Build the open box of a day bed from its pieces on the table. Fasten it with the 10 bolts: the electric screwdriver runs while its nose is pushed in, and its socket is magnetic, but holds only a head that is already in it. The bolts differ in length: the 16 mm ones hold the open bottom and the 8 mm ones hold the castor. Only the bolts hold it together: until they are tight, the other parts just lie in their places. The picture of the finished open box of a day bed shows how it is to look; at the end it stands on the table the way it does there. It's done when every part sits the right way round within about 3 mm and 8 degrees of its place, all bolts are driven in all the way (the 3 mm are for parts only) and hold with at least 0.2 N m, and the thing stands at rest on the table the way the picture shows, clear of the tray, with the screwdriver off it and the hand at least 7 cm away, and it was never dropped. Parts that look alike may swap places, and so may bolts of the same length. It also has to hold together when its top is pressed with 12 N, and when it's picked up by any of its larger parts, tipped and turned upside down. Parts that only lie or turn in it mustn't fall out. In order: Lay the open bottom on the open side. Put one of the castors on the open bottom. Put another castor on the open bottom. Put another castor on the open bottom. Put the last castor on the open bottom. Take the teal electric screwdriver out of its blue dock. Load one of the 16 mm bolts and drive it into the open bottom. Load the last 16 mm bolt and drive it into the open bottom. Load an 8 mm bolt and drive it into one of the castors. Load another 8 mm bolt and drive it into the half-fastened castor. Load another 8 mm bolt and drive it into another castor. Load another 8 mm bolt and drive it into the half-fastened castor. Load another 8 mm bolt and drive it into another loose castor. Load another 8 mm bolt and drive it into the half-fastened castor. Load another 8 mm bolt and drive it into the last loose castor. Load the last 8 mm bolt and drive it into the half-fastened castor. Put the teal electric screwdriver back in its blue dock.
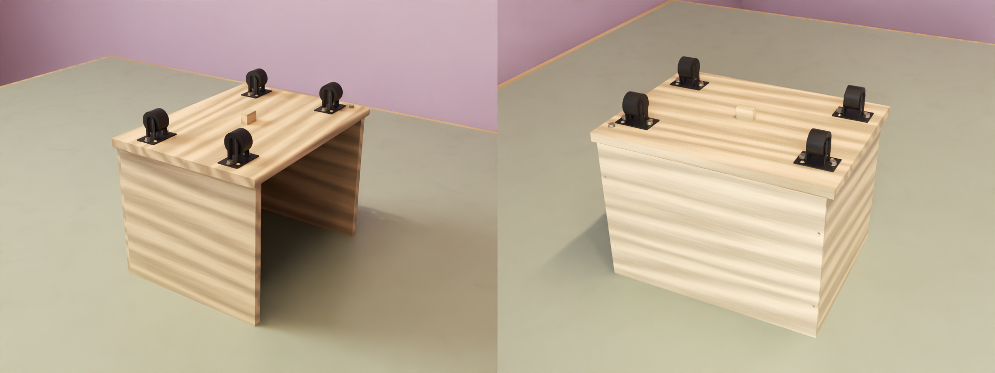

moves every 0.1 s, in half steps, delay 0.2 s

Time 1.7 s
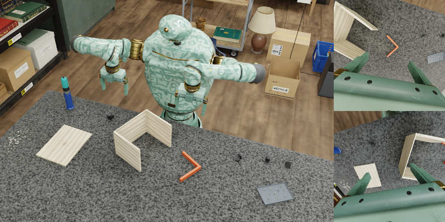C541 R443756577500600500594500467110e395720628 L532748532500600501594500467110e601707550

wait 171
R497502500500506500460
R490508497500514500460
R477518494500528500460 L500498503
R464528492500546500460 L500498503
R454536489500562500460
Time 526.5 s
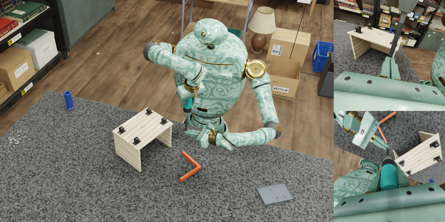C541 R529745539493597522404500471037e489704583 L529785537416524548549500587002e638789545

R503498502500546500500
R503498502500534500500
R502498501500522500500
R502498501500512500500
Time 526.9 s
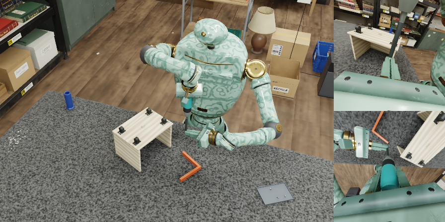C541 R530745539502597523400500508037e485707582 L529785537416524548549500587001e638789545

R502498501500506500500
hold
hold
hold
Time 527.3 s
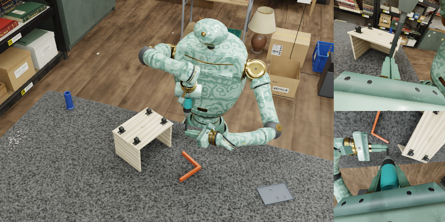C541 R530745539504597523401500516037e485707582 L529785537416524548549500587001e638789545

hold
L499498502
hold
R500498503
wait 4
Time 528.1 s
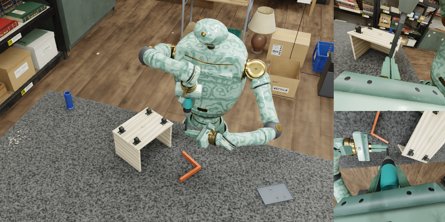C541 R530745539503597523401500516037e485707582 L529785537416524548549500587001e638789545

hold
hold
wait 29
L500498503500500500514
L500500503500500500509
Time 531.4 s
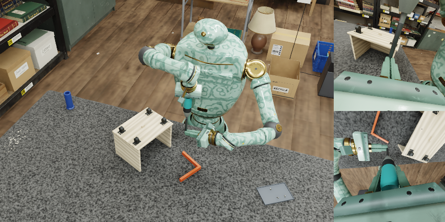C541 R530745539503597523401500516037e485707582 L529785537416524548549500587002e638789545

hold
hold
hold
R499490502
